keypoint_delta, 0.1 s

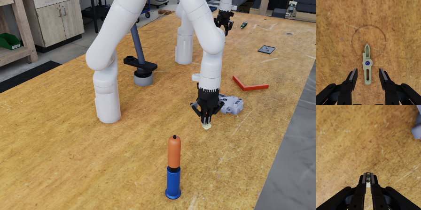R 178 628 844, 1 100 0, 98 -1 20, 8. L 417 607 1765, 0 100 0, 70 0 -72, 50. Camera 692, -1 56 83, 100 1 0

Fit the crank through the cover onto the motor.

R505468508505500501496500500 L500500500
